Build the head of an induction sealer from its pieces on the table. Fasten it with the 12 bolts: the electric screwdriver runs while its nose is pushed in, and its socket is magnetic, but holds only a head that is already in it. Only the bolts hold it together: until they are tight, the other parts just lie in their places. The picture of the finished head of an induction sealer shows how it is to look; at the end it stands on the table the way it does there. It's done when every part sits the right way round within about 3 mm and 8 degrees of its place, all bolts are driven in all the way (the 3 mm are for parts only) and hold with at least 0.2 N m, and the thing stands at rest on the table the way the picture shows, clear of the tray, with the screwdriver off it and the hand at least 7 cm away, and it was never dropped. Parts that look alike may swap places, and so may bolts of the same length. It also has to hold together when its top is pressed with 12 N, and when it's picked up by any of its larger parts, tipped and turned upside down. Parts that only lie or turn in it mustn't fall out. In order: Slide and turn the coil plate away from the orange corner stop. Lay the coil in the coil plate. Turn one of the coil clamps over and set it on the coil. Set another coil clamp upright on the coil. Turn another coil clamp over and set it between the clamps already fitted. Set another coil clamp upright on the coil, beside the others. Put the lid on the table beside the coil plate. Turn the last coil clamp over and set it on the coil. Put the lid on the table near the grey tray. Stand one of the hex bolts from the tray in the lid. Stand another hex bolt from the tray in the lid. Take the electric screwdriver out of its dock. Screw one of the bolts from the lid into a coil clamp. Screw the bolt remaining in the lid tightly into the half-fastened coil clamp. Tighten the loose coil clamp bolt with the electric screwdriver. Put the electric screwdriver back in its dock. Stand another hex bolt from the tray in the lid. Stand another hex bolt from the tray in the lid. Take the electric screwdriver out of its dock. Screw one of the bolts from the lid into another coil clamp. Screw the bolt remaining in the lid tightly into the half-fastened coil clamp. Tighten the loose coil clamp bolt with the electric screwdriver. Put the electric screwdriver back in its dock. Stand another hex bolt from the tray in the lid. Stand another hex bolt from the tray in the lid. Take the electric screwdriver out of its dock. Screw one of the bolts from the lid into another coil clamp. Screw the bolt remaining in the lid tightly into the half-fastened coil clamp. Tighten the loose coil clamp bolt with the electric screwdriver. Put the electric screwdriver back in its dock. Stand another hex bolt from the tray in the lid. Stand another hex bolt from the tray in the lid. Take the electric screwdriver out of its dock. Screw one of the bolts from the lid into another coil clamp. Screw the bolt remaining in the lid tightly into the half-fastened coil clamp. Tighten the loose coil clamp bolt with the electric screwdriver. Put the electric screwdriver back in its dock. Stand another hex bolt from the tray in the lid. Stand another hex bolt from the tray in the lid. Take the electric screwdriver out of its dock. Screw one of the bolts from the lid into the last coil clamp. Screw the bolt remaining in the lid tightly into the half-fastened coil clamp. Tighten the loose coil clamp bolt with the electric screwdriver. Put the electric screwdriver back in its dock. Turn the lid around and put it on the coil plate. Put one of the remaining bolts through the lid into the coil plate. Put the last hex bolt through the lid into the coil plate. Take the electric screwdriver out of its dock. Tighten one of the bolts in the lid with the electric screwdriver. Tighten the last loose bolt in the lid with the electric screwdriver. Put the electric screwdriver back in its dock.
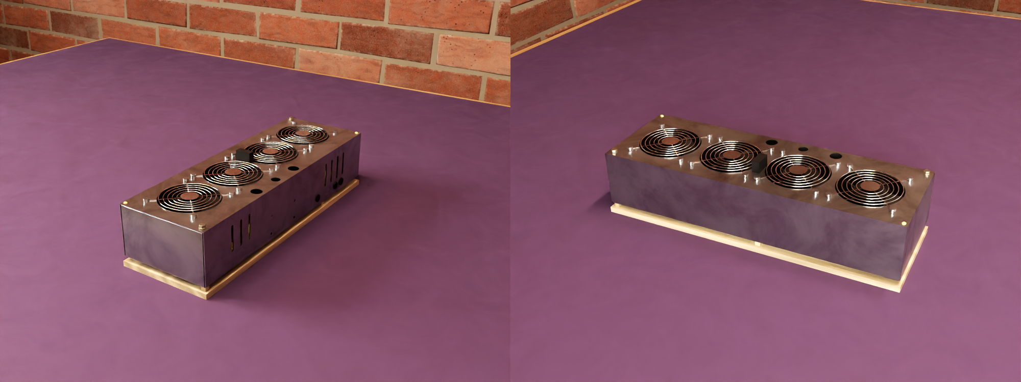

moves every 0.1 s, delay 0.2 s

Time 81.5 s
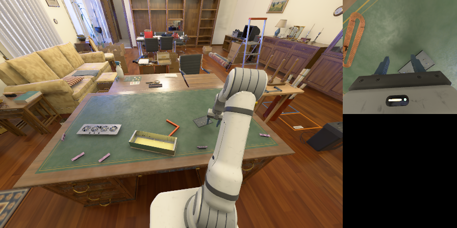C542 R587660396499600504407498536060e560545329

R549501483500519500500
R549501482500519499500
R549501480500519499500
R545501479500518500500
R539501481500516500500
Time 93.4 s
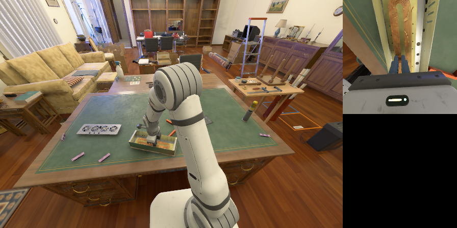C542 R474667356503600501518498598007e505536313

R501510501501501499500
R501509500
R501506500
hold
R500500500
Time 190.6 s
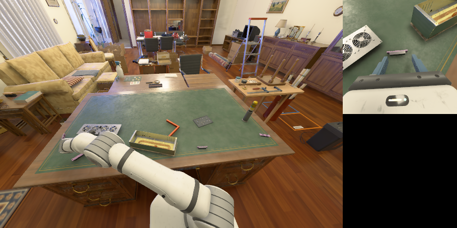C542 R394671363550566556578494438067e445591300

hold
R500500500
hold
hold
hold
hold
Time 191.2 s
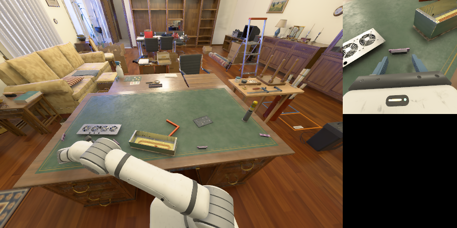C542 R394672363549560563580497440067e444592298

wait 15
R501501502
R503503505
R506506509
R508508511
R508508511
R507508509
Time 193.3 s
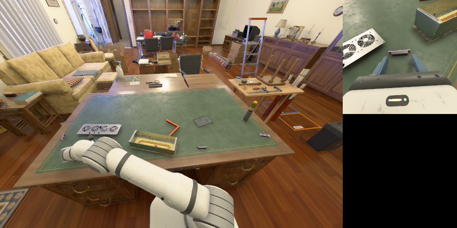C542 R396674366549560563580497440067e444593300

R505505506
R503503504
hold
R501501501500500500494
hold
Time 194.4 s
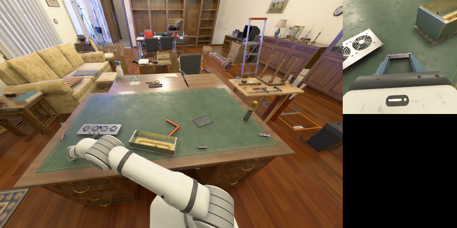C542 R398676369550560563580497440055e445593302

R500501501500500500504
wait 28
R500500501
R500497501
R501491501
R504483502498501500500
R508476505494502501500
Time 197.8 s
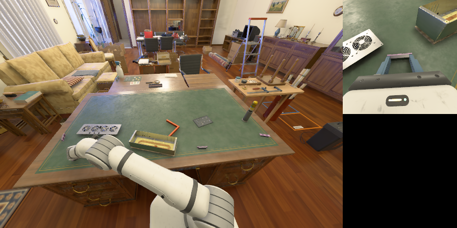C542 R398676369550560563580497440052e445592302

R515469508490504501500
R522465510486505501500
R529466513481506503500
R533469515477506505500
R536475517474505506500
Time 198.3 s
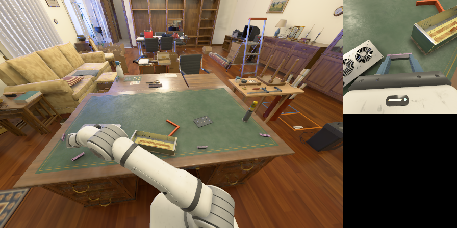C542 R404663373552569551577490437052e452580306

R538482518473504508500
R539490519472504511500
R539494519471503514500
R538499519472502517500
R537503519474501520500
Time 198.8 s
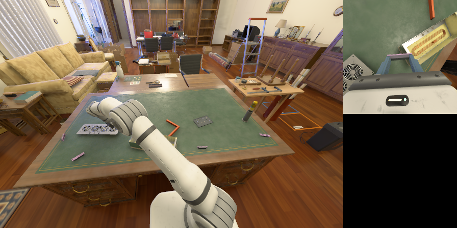C542 R424651383543590509575470441052e469566320

R537508519477501522500
R536512520479502523500
R533518519482502524500
R530524519485502524500
R527530517488503521500
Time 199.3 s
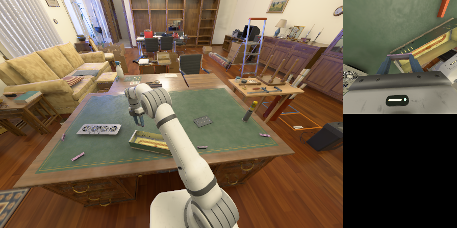C542 R444654394507593464584475453052e489566338

R522532515490503518500
R516530511493503514500
R511526508496503510500
R506520504498502506500
R502514502
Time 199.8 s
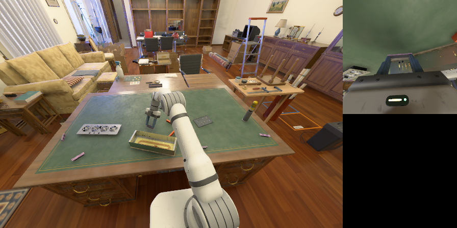C542 R459670404471578445587498451052e505581355

R500508501
R500504500500500500514
hold
hold
hold
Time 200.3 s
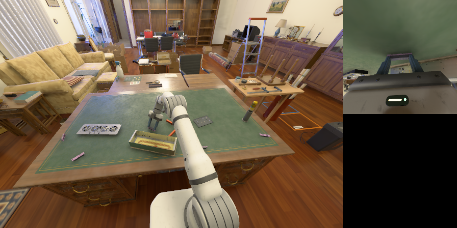C542 R460675405467577444587501450052e506585357

hold
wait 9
R500499500
R501497501
R502493503
R503489505501501499500
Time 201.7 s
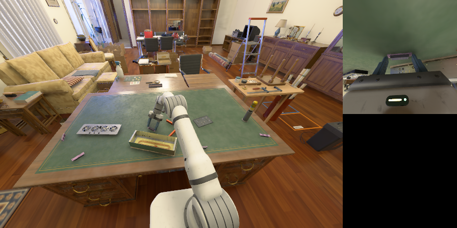C542 R460675405467576444587501450066e506585357

R503487506501504496500
R503488504500508493500
R502491502501512490500
R501495500502517486500
R500498498502521483494
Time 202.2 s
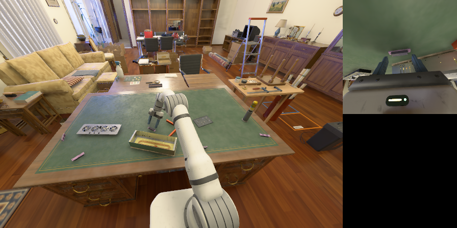C542 R461670407468579447583496445066e507582356

R500500497502523482500
R500500497503524483500
R500501497504525484494
R500501497505526485494
R500501496505526485494
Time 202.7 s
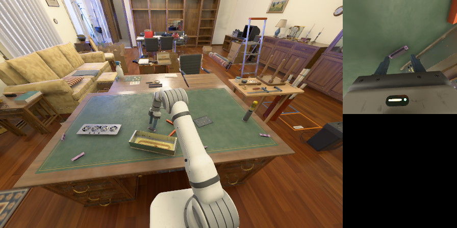C542 R462670407476590463547477415057e504569348

R500500496506527486494
R500500497507527488493
R500500497507527489500
R500500497508528490500
R500500497508526491500
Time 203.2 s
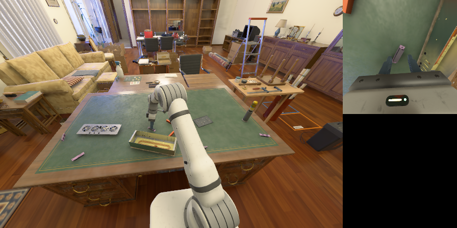C542 R464670405486597483494482402044e501561341

R500499497507522493500
R500499498506517496500
R500499499504512498500
R500499499502507498500
R500500500501503499500
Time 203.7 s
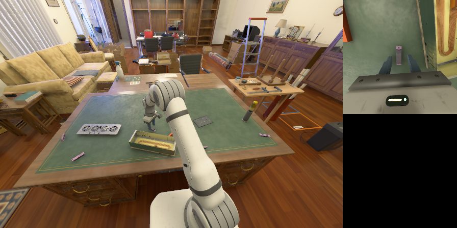C542 R465669403494600498456496410044e499556336

hold
hold
hold
hold
hold
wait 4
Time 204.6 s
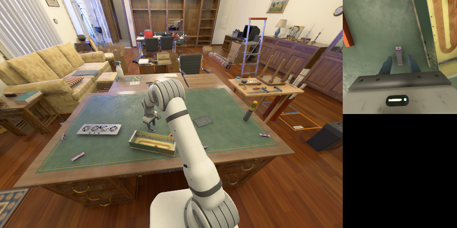C542 R465669403496600501450498413044e499556335

R500501500500500500482
R500505501
R501509502
R501514502
R501515502
R500511501
R500506500
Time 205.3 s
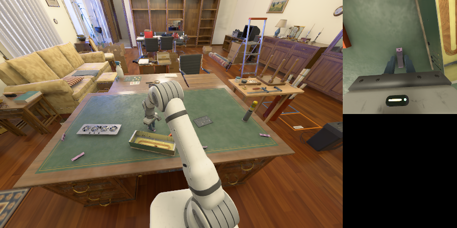C542 R465674404496600500450498413026e498558337

hold
hold
R500500500500500500474
hold
hold
hold
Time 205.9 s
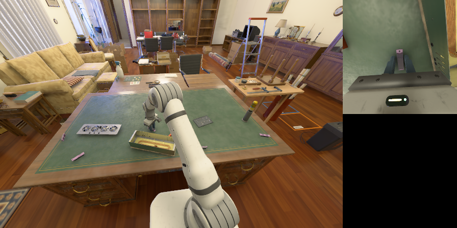C542 R465677404496600500450498413026e497560338

hold
hold
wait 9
R501497500
R501494500
R501487497500497500500
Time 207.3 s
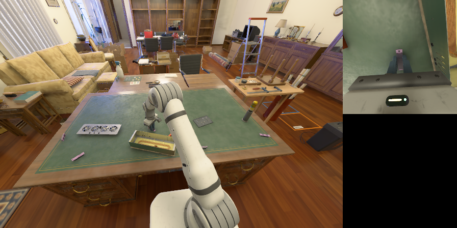C542 R465677404496600500450498413015e497560338

R501479495500493500500
R501471491500488500500
R502467488500482499500
R503466485499476499500
R504468481499471500500
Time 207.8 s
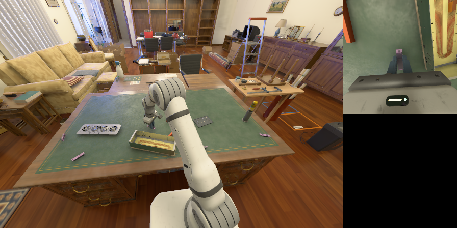C542 R466666402496600500462499407015e499554334

R504473479500469500500
R503479478500469500500
R503483479499470500500
R505486480499470500500
R505488479500469500500
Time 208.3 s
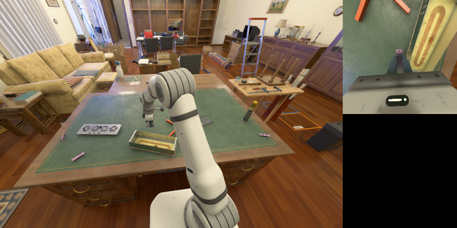C542 R466652391497600498516499401015e504542323

R504490479500469500500
R504493479500469500500
R504496480499469500500
R504501480499469500500
R504505480500469500500
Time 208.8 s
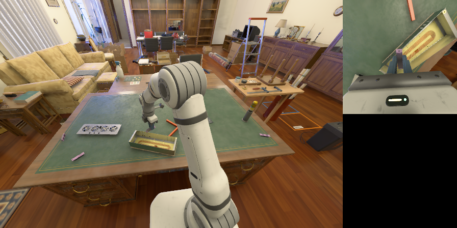C542 R467646378498600497572499431015e508534312

R504512481500471500500
R503518483500475500500
R502525487500480500500
R502528491500486500500
R502527494500492500500
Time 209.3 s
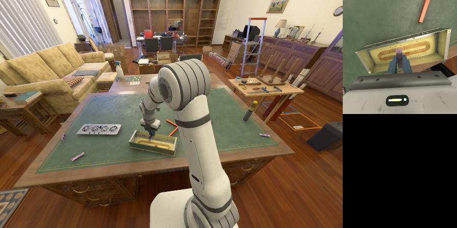C542 R468654368500600497596499474015e507533310

R501525497
R501519499
R500512500
R500505500500500500500
hold
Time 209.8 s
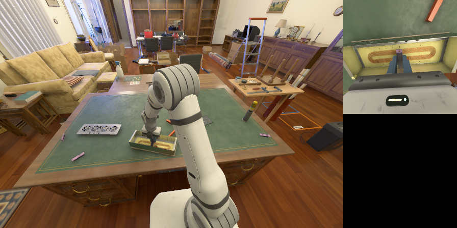C542 R468666366501600497598499481015e504537315

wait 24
R500503500
R500507500501500500500
R501510500
R501510501502500499500
R501508501
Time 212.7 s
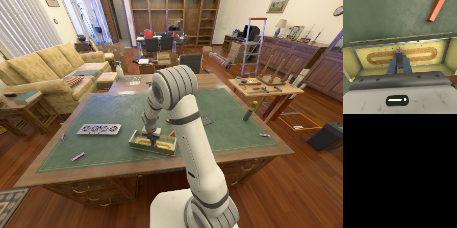C542 R468668366501600497598499481015e503539317

R500505500
hold
hold
hold
R500500500
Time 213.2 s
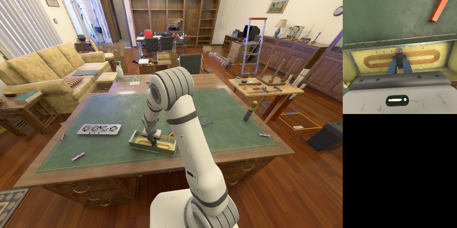C542 R468672366502600499598498481015e502540318

hold
hold
R500501500
R500502500
R500500500
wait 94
R501500500499500501500
R501500500498500501500
R500500500497500501500
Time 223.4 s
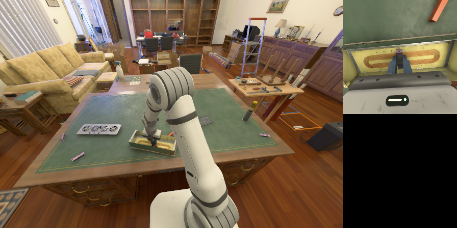C542 R468672366502600499598498481015e502540318

R500500500496500501500
R500500500496500501500
R500500500496500501500
R500500500
R500500500498500500500
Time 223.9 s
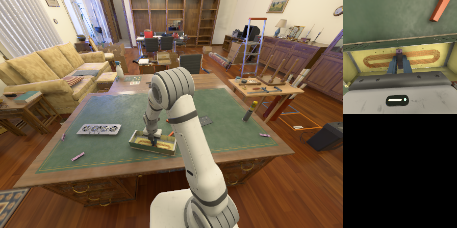C542 R469672366499600492598499481015e502541320

hold
hold
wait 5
R500501500
R500502500
hold
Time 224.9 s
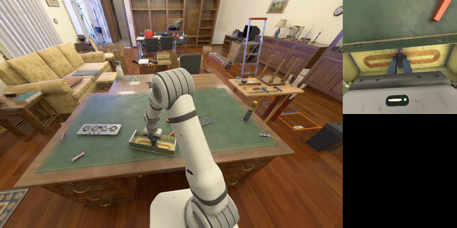C542 R469672366499599490598499481015e502542321

R500501500
R500500500
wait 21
R500500499
hold
hold
